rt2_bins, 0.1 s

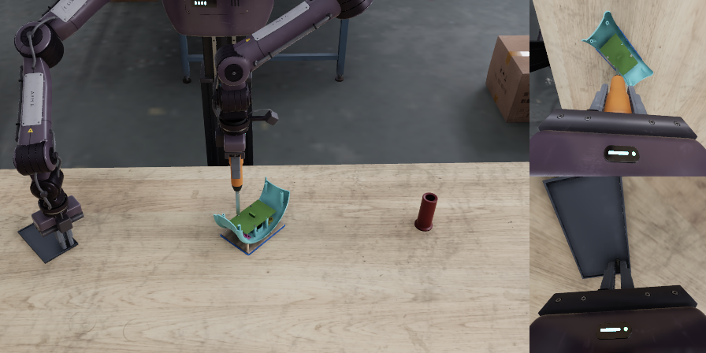R 494 -403 15, -1 0 -100, -63 78 0, 9. L 443 43 217, 0 0 -100, 100 0 0, 35. Base. Camera 1564 95 1176, -75 1 -66, 2 100 0

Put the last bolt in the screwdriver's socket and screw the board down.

0 128 128 128 128 128 128 255 128 128 128 128 128 128 255 128 128 128
